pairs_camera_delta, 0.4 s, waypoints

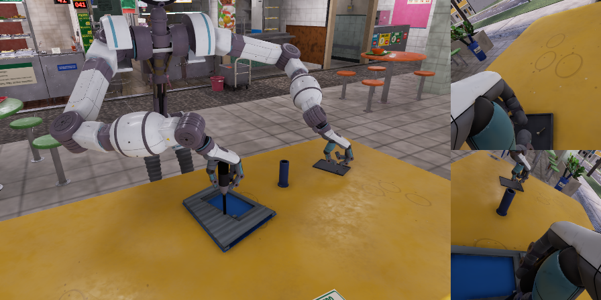R -3 116 1076, -1 89 45, 96 -11 24, 23, tips 21 30 152, 34 70 153, 8 77 154. L 520 69 1429, 2 95 31, -97 -5 22, 0, tips 24 -43 133, 27 -73 135, 9 -54 93. Base. Camera 1458, -3 -91 -42

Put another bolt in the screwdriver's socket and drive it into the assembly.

R: position x=-1 y=+8 z=+3 rotation rx=+0.4 ry=+0.0 rz=+0.0 grip=-15 thumb thumb_x=+3 thumb_y=+31 thumb_z=-10 index index_x=-3 index_y=-13 index_z=-6 middle middle_x=+0 middle_y=-17 middle_z=-7 | L: position x=-3 y=+24 z=-13 rotation rx=+0.1 ry=+0.0 rz=+0.0 thumb thumb_x=+0 thumb_y=+0 thumb_z=+0 index index_x=-1 index_y=+0 index_z=+0 middle middle_x=+0 middle_y=+0 middle_z=+0 | base forward=+0 left=+0 turn_left=+0.0
